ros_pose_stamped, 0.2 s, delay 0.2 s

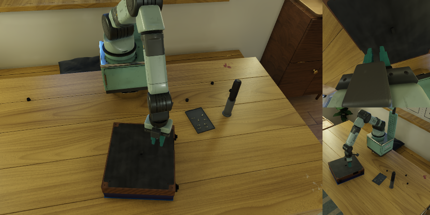R 491 67 149, 0 2 -100, -46 -89 -2, 22. Camera 1063 -76 973, -66 17 -73, 20 98 5
pose: {position: {x: 0.4909, y: 0.0673, z: 0.1486}, orientation: {x: -0.972, y: 0.236, z: 0.004, w: 0.010}}
gripper: {position: 0.0222}

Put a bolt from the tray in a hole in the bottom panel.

pose: {position: {x: 0.4678, y: 0.1656, z: 0.1485}, orientation: {x: -0.912, y: 0.410, z: 0.008, w: 0.029}}
gripper: {position: 0.0262}
